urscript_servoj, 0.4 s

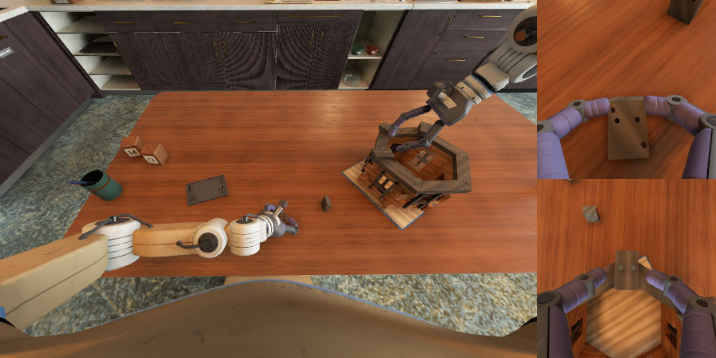R joints 114 40 -128 55 -72 56 107, 472 -363 230, -1 49 -87, 100 1 0, 42, tips 0 -30 146, 0 29 147. L joints 37 14 -90 103 0 -60 145, 341 -61 9, 52 -48 -71, -69 -73 -1, 28, tips 0 23 130, 0 -22 130. Torso joints 482. Base. Head 0 55. Camera 95 -2 580, 57 0 -82, 0 -100 0
servoj([1.9966, 0.6902, -2.2362, 0.9579, -1.2554, 0.9747, 1.8719]) # right
rq_move(170) # right
set_thumb([0.000, -0.030, 0.146]) # right
set_index([0.000, 0.029, 0.147]) # right
servoj([0.6534, 0.2396, -1.5629, 1.7947, 0.0064, -1.0509, 2.5367]) # left
rq_move(198) # left
set_thumb([0.000, 0.023, 0.130]) # left
set_index([0.000, -0.022, 0.130]) # left
set_torso([0.482])
set_base([0.000, 0.000, 0.0000])
set_head([-0.0001, 0.9611])

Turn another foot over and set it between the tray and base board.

servoj([1.9979, 0.6903, -2.2364, 0.9583, -1.2562, 0.9748, 1.8719]) # right
servoj([0.5991, 0.2360, -1.4124, 1.8906, -0.1229, -1.1467, 2.5181]) # left
rq_move(228) # left
set_thumb([0.000, 0.015, 0.127]) # left
set_index([0.000, -0.010, 0.125]) # left
set_base([0.000, 0.000, 0.0002])
set_head([0.0015, 0.9611])
